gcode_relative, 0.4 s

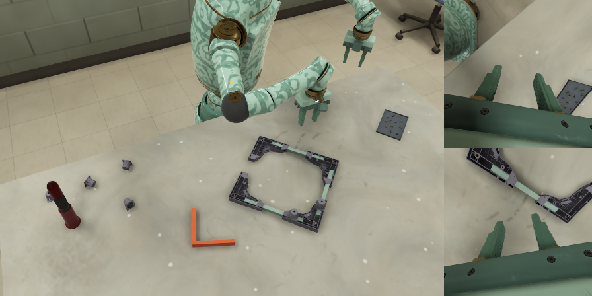R 453 -289 151, 0 -1 -100, -68 -73 1, 44. L 519 121 152, 0 0 -100, 100 0 0, 52. Base. Camera 590 -1280 1086, -28 60 -75, 90 43 0

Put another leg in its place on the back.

M100 (base) -1.3 -2.5 -1.1
